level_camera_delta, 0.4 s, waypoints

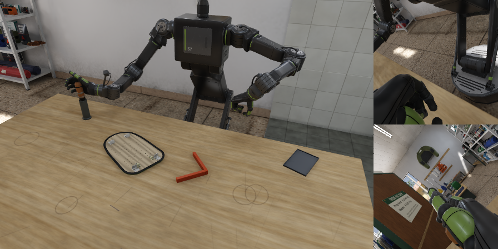R -592 528 1176, -78 -9 -62, -61 -13 78, 0, tips 64 96 80, 23 80 105, 5 84 111, -14 78 105, -32 69 91. L 248 595 1015, 0 100 0, 61 0 -79, 3, tips 17 -34 107, 18 -60 108, 6 -43 74, -10 -40 66, -22 -39 59. Base. Camera 728, 0 54 84, 100 0 0

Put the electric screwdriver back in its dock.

R541505543500500500500t500500501i500500500m500500499r500500500l500500500 L500500500500500500499t500500500i500501500m500500499r500500500l500500500 B500500500
